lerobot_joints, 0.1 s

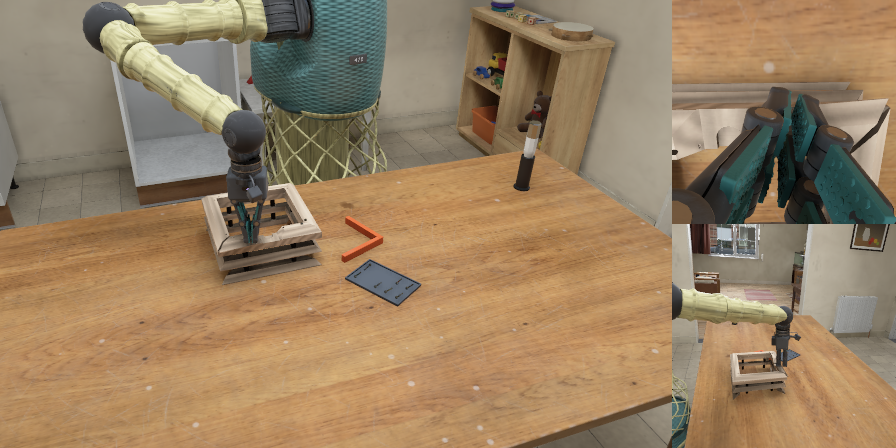R joints 114 72 53 100 -87 -73 51, 697 -541 127, 5 -2 -100, -42 -91 0, 5. Torso joints 633. Base. Camera 1705 -862 816, -74 39 -54, 46 89 1
{"j1.pos": 113.7, "j2.pos": 71.6, "j3.pos": 53.1, "j4.pos": 100.2, "j5.pos": -87.3, "j6.pos": -73.0, "j7.pos": 51.1, "grip.pos": 4, "t1.pos": 633.2, "forward.pos": 0.0, "left.pos": 0.0, "turn_left.pos": 0.0}

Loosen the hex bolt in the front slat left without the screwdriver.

{"j1.pos": 112.3, "j2.pos": 71.5, "j3.pos": 52.4, "j4.pos": 100.3, "j5.pos": -88.5, "j6.pos": -70.4, "j7.pos": 51.7, "grip.pos": 0, "t1.pos": 631.6, "forward.pos": 0.0, "left.pos": 0.0, "turn_left.pos": 0.0}
